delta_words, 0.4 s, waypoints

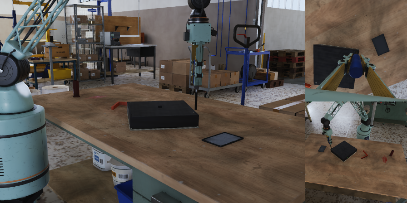R 196 198 1335, 1 100 0, 12 0 -99, 31. Base. Camera 419, 0 22 98, 100 0 0

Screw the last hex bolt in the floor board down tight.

R left 2 down 3 tipaway 0 close 31 B500500500
